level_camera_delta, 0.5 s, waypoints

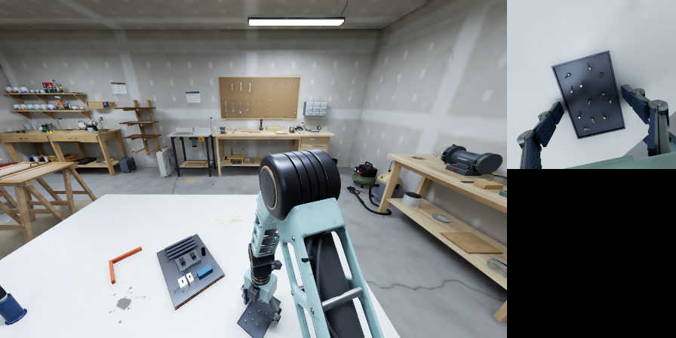R 24 704 378, 1 100 0, 82 0 -57, 110. Base. Camera 719, 0 37 93, 100 0 0

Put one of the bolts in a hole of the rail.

R500484500500500502500
